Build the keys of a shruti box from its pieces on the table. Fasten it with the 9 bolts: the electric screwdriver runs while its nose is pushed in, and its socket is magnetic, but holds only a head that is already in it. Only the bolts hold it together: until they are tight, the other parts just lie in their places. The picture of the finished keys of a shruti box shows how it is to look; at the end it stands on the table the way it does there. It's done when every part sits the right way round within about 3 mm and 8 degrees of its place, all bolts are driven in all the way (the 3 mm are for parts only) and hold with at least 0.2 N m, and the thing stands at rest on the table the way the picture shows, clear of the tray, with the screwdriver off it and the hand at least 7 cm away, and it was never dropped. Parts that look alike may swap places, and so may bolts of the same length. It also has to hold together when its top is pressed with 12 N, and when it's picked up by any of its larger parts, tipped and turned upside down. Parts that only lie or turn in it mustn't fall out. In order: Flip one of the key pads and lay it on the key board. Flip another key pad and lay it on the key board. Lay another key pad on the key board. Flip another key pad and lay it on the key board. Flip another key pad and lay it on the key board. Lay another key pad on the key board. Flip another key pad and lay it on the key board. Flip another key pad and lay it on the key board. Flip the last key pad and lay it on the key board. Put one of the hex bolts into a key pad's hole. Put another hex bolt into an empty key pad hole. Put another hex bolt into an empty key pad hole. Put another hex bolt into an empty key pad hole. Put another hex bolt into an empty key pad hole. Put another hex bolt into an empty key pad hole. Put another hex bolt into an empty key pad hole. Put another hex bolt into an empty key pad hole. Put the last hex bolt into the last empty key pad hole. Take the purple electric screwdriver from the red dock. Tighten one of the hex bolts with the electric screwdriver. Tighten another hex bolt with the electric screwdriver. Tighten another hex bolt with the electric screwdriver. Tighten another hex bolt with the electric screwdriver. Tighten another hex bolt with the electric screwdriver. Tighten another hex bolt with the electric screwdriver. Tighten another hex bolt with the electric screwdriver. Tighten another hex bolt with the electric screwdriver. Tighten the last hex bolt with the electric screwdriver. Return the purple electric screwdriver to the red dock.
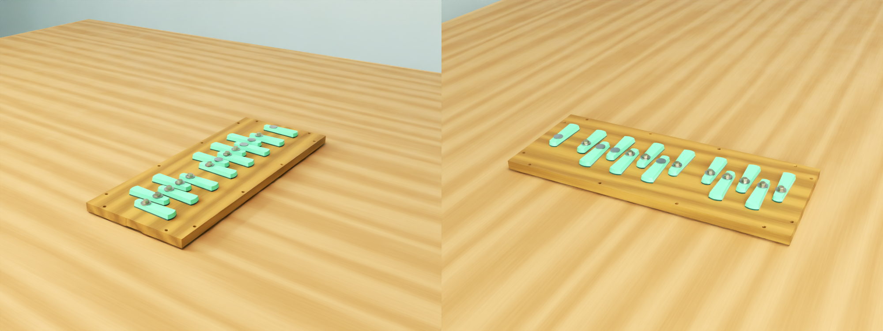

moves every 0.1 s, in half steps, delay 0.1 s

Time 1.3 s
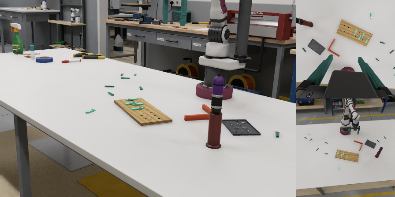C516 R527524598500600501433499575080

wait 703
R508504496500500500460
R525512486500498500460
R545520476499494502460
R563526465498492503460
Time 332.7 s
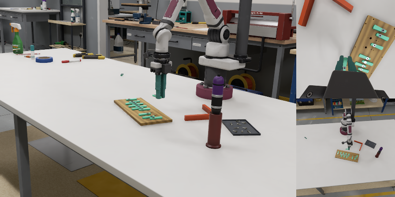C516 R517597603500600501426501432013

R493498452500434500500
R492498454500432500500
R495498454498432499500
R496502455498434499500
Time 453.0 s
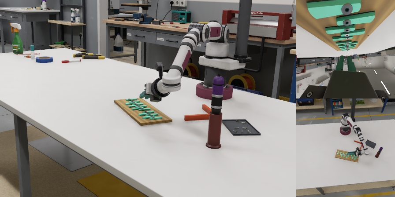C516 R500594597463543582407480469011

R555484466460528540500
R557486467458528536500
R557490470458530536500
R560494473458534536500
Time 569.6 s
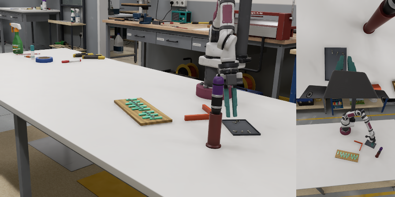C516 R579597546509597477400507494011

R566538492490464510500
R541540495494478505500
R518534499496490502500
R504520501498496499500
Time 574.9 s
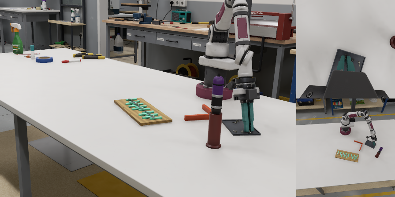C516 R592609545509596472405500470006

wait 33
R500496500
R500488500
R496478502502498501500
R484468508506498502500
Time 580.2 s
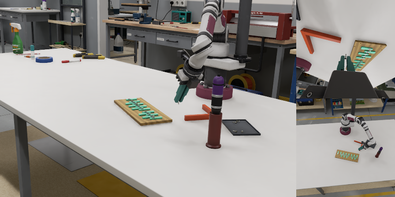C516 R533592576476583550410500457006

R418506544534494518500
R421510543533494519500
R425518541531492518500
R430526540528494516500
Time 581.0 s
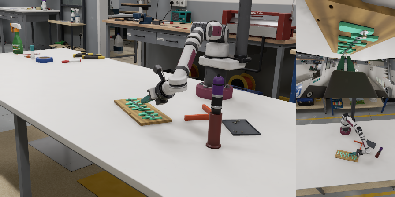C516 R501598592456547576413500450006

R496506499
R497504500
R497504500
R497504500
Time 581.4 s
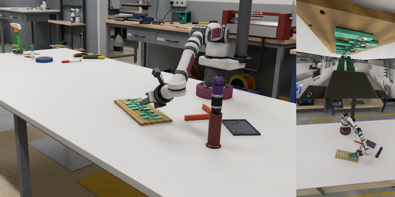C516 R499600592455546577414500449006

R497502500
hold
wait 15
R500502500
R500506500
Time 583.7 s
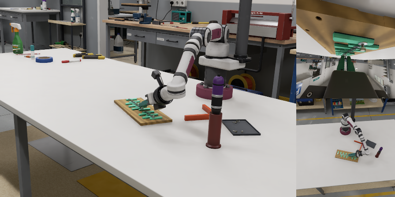C516 R499602593455546577414500449006

R500504503
hold
R500504500
R500506500
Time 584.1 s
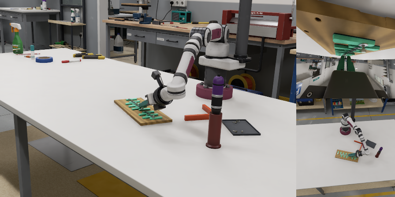C516 R499602593455546577414500449006

R500500500
hold
R500500500
hold
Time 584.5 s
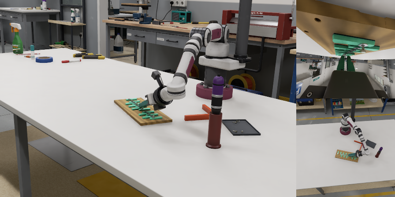C516 R499602593455545577414500449006

hold
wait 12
R501502498
hold
R498500499
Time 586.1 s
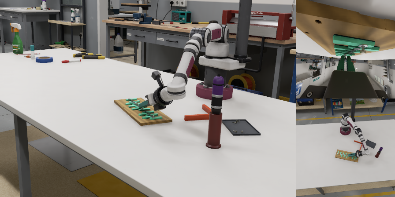C516 R499602593455546577414500449006

hold
hold
R500502500
hold
hold
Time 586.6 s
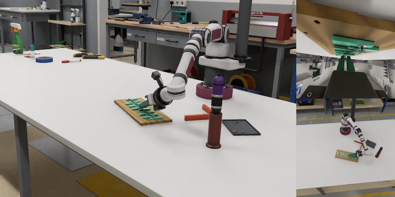C516 R499603593455546577414500449006

R500502500
hold
R500502500
R500502500
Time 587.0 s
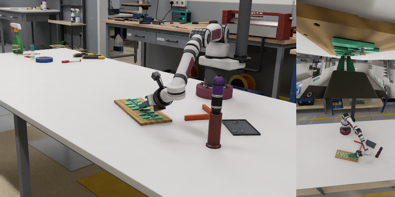C516 R499603593455546577414500449006

R500502500
R500504500
R498504499500500500508
hold
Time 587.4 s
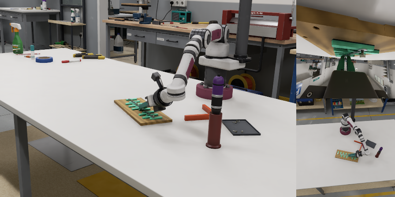C516 R499604593455546577414500449006

hold
hold
hold
hold
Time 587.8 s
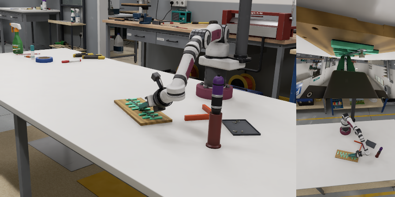C516 R499604593455545577414500449013

R500500500
hold
hold
hold
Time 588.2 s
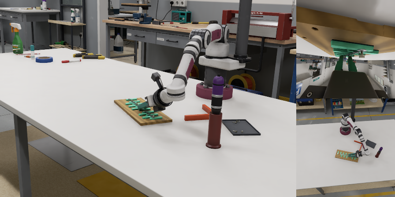C516 R499604593455546577414500449014

hold
hold
hold
hold
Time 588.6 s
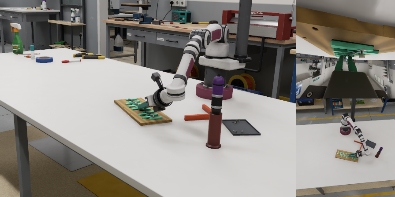C516 R499604593455546577414500449014

hold
hold
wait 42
R500492500
R501484498
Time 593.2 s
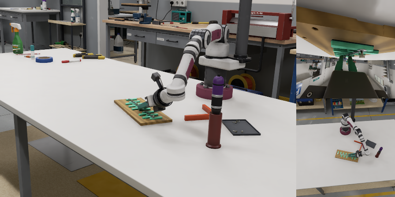C516 R499603593455546577414500449014

R507472498499494494500
R517464498500488487497
R534464495502480474507
R549468491503472462500
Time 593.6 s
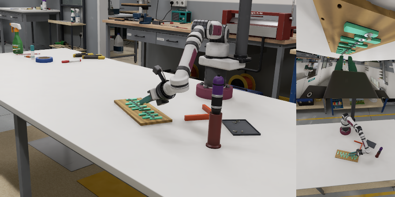C516 R502597592453549573418506443014

R558474489503468455500
R566482489503466452500
R570488490503466452500
R574494490502464454500
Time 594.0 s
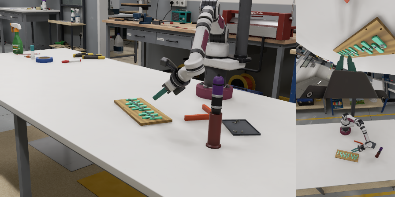C516 R513593590453561564438528427011

R579498491499464454500
R584500490498464456500
R586502489497464458500
R586506489495464459500
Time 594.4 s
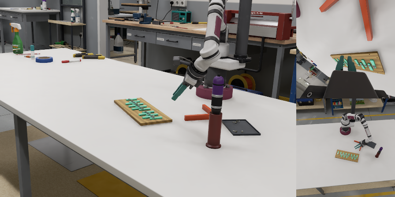C516 R530592589459575552473544414011

R586508489493464460500
R584508488489464462500
R584510485487464463500
R584512480486464465500
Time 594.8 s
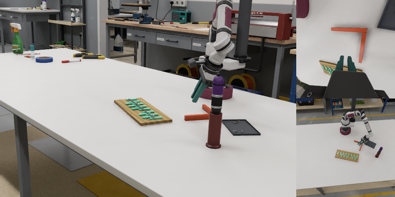C516 R550594586471589535515541410011

R587512473484464468500
R588512466483466470500
R587512457479466472500
R584514450477466473500
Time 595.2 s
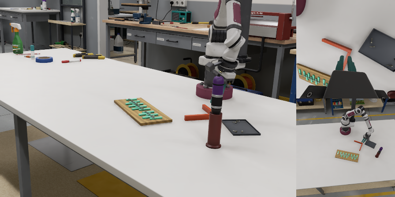C516 R569596580484597518547524415011

R579522451478468476500
R568534459480474480500
R545538473486482485500
R521536486492490491500
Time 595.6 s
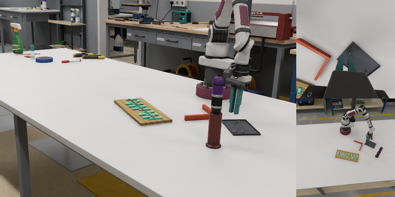C516 R584601572496600503565505424011

R508524493
R504508498497500498500
hold
hold
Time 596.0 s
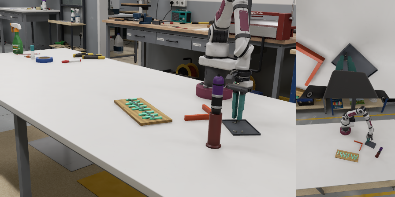C516 R587606570500600500569500427011

hold
hold
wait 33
R500506500500504500500
R502514501500512500500
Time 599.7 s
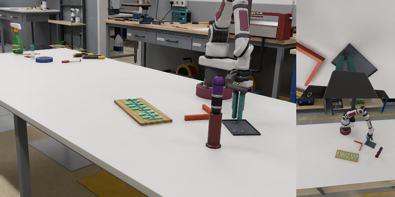C516 R587606570500600499568500427011

R502512501500510500500
R500506500
R501502498
hold
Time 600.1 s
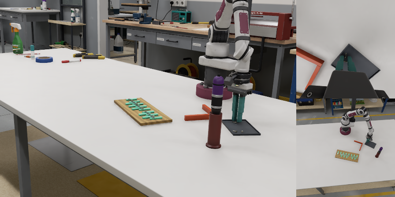C516 R587609570500600499564500423011

R500500500504500495500
R500502500508500489500
R500504500511500486500
R500504500511500486500
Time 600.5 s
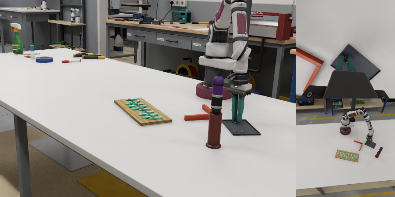C516 R587609570505600504564499423011

R500502500511500486500
R502502501508500489500
R500502500505500494500
hold
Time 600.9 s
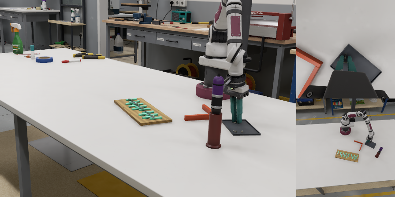C516 R587609570514598511564499423011

R500502500
R500502500500500500495
hold
hold
hold
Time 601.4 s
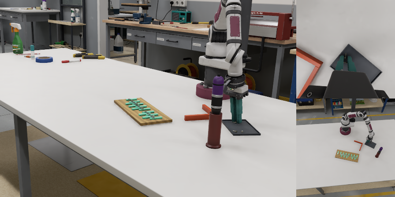C516 R587609570515598512564499423011

hold
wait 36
R501496498
R501488498
R497478500502508501500
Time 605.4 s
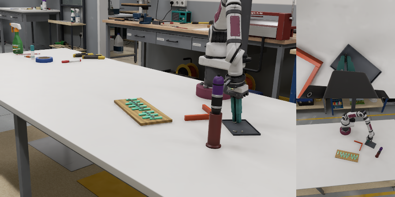C516 R588608570515598512564499423006

R492472504506518502500
R487470508512532501500
R482472511516546502500
R478480513519556502500
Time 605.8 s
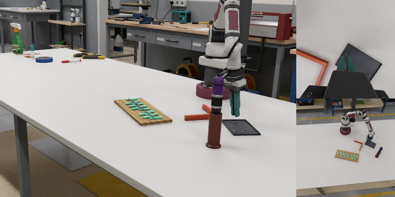C516 R585602571516598514549505413006

R476486515520562500500
R476490515521562498500
R475490514520562497500
R476490512520562497500
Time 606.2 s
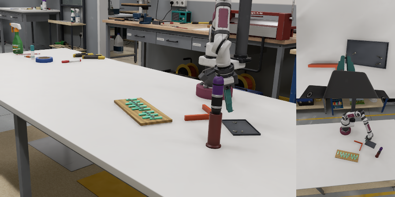C516 R580599574525595519504519402006

R477488510521560498500
R477488508522560497500
R478488503522560497500
R477490500525560496500
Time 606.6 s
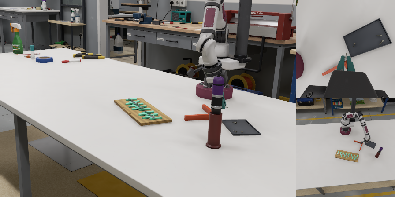C516 R575597576535592520465532412006

R477492500525560496500
R476492499524558495500
R471490496525558493500
R469492495526558495500
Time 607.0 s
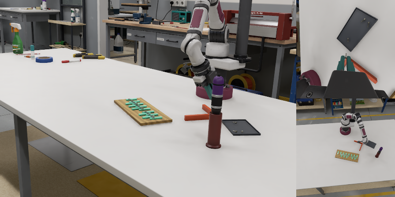C516 R569594576548586517430549449006

R469494495526558495500
R469492495526556492500
R468492493527554490500
R466494492527554490500
